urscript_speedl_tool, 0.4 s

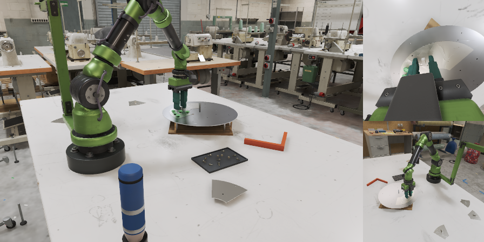R -3 336 1074, -1 100 -1, 73 1 69, 28. Camera 401, 0 35 94, 100 -1 0

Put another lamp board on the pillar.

speedl(in_tool([0.000, -0.001, -0.079, 0.00, 0.00, 0.00]), a=5)
rq_move(180)
